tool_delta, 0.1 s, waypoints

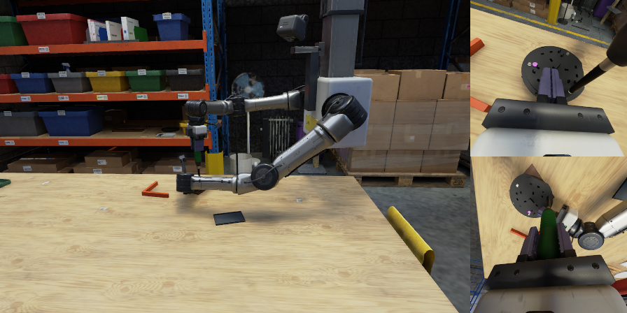R -178 362 1272, -3 100 -1, 56 1 -83, 30. L -224 520 1273, -6 33 94, 100 1 6, 1. Base. Camera 583, -1 31 95, 100 3 0

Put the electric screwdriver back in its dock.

R498499487499502500470 L494502502500499499504 B500499500
